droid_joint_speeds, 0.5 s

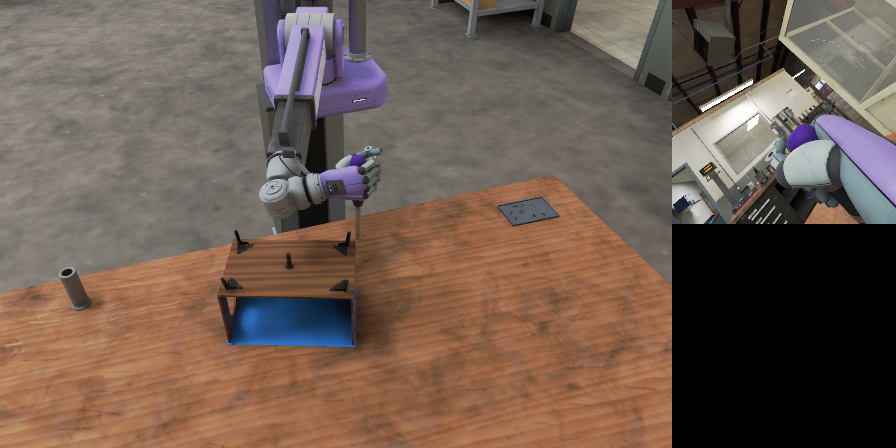R joints 22 80 156 102 -102 -18, 645 -10 390, -43 90 9, 88 39 29, 0, tips 36 65 101, 19 31 73, 5 29 74, -8 26 69, -20 27 70. Torso joints 695. Base. Camera 1567 -364 1031, -74 20 -64, 29 96 -3

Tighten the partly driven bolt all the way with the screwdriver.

[0.02, -0.09, 0.012, -0.04, -0.16, 0.00, 1.00, 0.000, 0.000, 0.000, 0.000, 0.000, 0.000, 0.000, 0.000, 0.000, 0.000, 0.000, 0.000, 0.000, 0.000, 0.000, 0.000, 0.000, 0.000, 0.000]
